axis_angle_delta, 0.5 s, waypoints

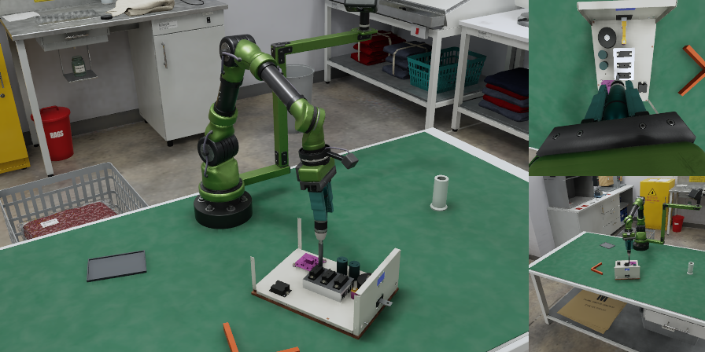R 432 68 207, 14 7 -99, 58 -81 2, 31. Camera 1417 -569 905, -79 40 -46, 47 88 -4

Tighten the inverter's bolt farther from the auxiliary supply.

position: 0.1 0.0 -0.4; rotation: 0.83 -0.47 0.31 0.9; gripper: 0.0
